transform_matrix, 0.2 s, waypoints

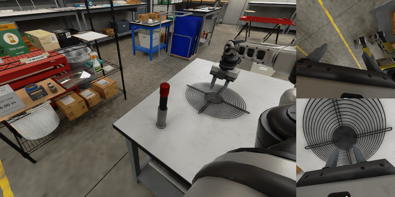R 310 -675 837, 0 0 -100, -99 -12 0, 45. L 351 299 1006, 0 0 -100, -50 -87 0, 110. Base. Head -39 40. Camera 106 -53 1227, 60 -48 -64, -62 -78 0
right matrix: 0.115 -0.993 -0.005 0.310 -0.993 -0.115 0.004 -0.675 -0.005 0.004 -1.000 0.837; gripper: 0.045
left matrix: 0.867 -0.498 -0.005 0.351 -0.498 -0.867 -0.001 0.299 -0.004 0.003 -1.000 1.006; gripper: 0.110
base: 0.000 0.000 0.000
head: -0.672 0.697

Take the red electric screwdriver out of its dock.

right matrix: 0.116 -0.993 -0.004 0.310 -0.993 -0.116 0.005 -0.687 -0.005 0.003 -1.000 0.804
left matrix: 0.867 -0.498 -0.005 0.351 -0.498 -0.867 0.000 0.299 -0.004 0.003 -1.000 1.006
